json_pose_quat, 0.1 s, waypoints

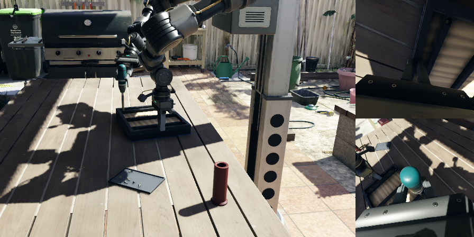R 544 -54 195, 29 72 -63, 93 -36 0, 36. L 383 166 45, 0 0 -100, 25 -97 0, 13. Base. Camera 453 1439 543, -10 -93 -34, -99 10 2
{"right": {"position": [0.544, -0.054, 0.195], "rotation": [0.241, -0.745, -0.509, -0.356], "gripper": 0.036}, "left": {"position": [0.383, 0.166, 0.045], "rotation": [0.001, 0.992, 0.127, -0.002], "gripper": 0.013}, "base": [0.000, 0.000, 0.000]}

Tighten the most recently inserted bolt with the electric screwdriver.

{"right": {"position": [0.544, -0.053, 0.193], "rotation": [0.239, -0.748, -0.505, -0.358], "gripper": 0.000}, "left": {"rotation": [0.000, 0.992, 0.123, 0.005], "gripper": 0.000}}
